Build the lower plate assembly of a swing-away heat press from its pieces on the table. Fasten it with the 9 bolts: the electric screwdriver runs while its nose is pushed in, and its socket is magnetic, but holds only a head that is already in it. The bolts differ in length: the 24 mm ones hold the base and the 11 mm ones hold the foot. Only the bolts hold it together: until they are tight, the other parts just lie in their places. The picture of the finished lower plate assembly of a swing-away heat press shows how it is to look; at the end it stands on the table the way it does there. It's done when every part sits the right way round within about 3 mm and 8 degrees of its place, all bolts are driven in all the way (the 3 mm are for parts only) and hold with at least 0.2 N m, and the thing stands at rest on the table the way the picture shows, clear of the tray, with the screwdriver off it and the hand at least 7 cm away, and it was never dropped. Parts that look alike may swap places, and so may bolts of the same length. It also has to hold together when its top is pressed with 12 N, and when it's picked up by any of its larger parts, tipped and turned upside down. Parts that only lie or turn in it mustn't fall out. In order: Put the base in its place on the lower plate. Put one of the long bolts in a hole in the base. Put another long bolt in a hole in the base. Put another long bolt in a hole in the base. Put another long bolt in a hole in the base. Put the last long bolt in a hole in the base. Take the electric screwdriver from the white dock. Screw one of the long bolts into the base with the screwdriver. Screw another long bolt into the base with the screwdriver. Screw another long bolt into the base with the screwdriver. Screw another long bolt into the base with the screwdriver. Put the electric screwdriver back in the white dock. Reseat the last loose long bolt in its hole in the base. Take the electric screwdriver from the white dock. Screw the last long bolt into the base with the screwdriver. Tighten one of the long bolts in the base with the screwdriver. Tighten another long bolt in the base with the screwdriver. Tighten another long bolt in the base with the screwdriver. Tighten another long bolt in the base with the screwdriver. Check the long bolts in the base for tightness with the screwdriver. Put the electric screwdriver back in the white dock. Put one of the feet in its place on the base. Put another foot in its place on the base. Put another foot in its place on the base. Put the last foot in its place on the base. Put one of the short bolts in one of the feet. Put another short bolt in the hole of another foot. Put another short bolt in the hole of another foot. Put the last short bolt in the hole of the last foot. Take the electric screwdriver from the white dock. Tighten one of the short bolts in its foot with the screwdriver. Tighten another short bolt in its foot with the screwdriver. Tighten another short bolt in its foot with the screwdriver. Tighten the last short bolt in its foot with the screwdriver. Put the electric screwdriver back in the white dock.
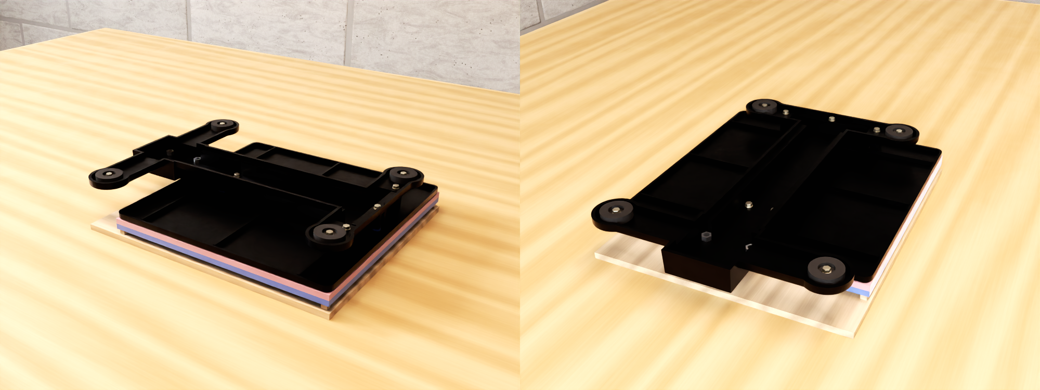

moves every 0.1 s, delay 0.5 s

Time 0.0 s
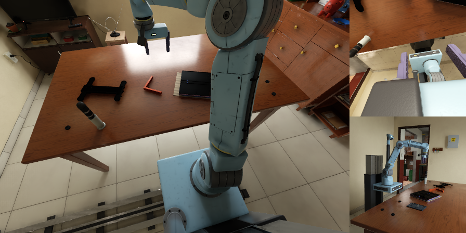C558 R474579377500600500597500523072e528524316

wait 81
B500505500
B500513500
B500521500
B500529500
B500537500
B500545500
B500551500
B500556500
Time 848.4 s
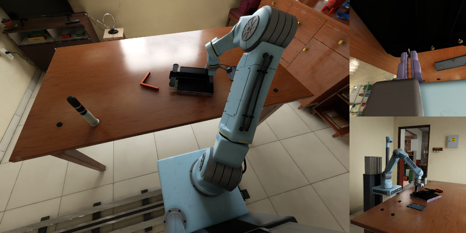C557 R556642404514599498514500599006e559543340

hold
hold
hold
hold
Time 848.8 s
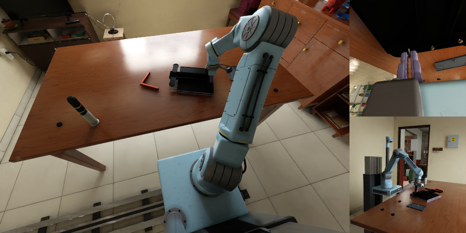C557 R556642404514599498514500599006e559543340

hold
hold
hold
hold
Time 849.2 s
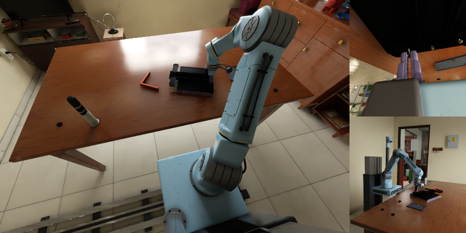C557 R556642404514599498514500599006e559543340

hold
hold
hold
hold
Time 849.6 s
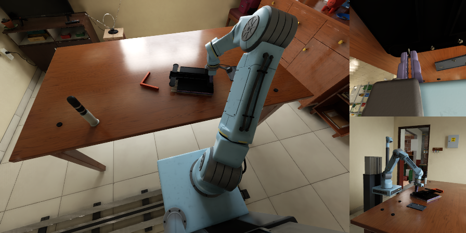C558 R556642404514599498514500599006e559543340

hold
hold
hold
hold
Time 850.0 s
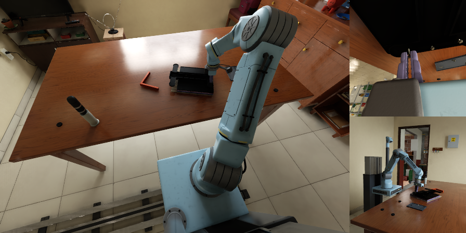C557 R556642404514599498514500599006e559543340

hold
hold
hold
hold
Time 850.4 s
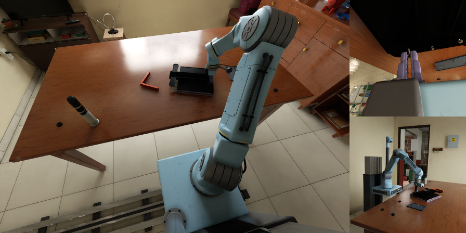C558 R556642404514599498514500599006e559543340

hold
hold
hold
hold
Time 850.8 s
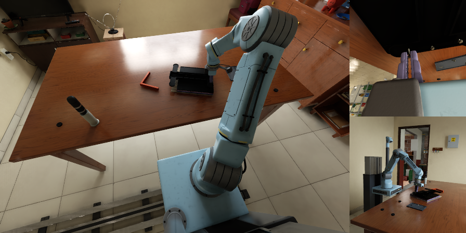C557 R556642404514599498514500599006e559543340

hold
hold
hold
hold
